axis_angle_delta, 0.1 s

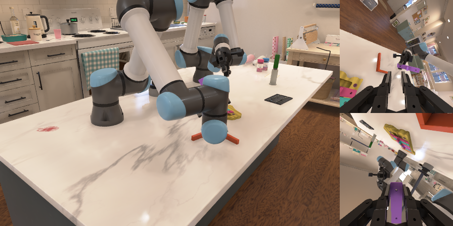R 512 -256 153, -51 86 -3, -73 -45 -51, 25. L 454 -57 227, 53 -78 -34, -20 -51 84, 22. Camera 979 -1115 516, -57 72 -39, 78 62 1

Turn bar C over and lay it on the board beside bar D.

right position: 0.6 4.8 0.5; rotation: 0.84 0.54 -0.08 9.6; gripper: 1.5
left position: 0.7 -4.1 -0.6; rotation: -0.32 -0.67 -0.67 6.8
